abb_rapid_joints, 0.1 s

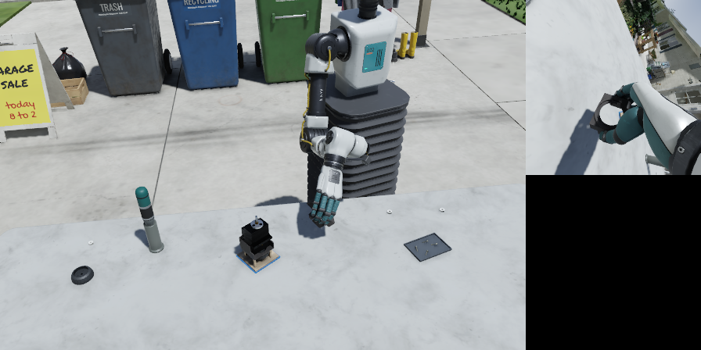R joints 20 14 105 -16 -87 6, 501 -395 846, -8 -38 -92, 95 -30 4, 71, tips 15 7 125, 21 92 125, 4 93 125, -13 92 121, -27 87 110. Torso joints 288. Base. Camera 1459 -869 1750, -78 24 -58, 33 94 -6
MoveAbsJ [20.3,13.6,105.1,-15.9,-87.1,6.2], vmax, fine, tool0;
g_MoveTo 70.5;
Set_thumb [15.1,6.6,125.0];
Set_index [20.5,91.6,125.5];
Set_middle [3.7,92.6,125.5];
Set_ring [-12.5,92.3,121.5];
Set_little [-26.7,86.9,109.8];
Set_torso [287.8];
Set_base [0.0,0.0,0.0];

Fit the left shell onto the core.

MoveAbsJ [21.9,22.5,106.9,-6.3,-90.5,17.2], vmax, fine, tool0;
g_MoveTo 55.9;
Set_thumb [15.6,39.6,120.1];
Set_index [20.1,70.7,124.7];
Set_middle [3.9,85.0,125.2];
Set_ring [-11.9,86.3,121.5];
Set_little [-27.2,89.9,108.6];
Set_base [0.1,0.1,0.0];
